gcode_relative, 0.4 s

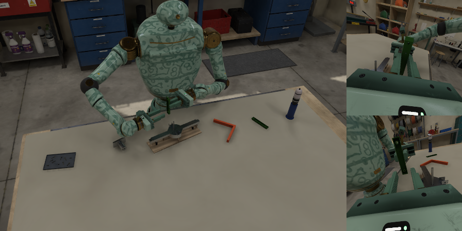R 416 -143 138, -33 94 0, 94 33 0, 34. L 394 -87 170, 34 -94 1, -94 -34 0, 17. Base. Camera 1555 -384 1159, -72 20 -66, 26 96 0

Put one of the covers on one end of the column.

T1 G91 G1 X0.6 Y-4.0 Z0.6
T2 G91 G1 X0.0 Y0.0 Z0.0 A0.0 B0.0 C0.0 S0.5
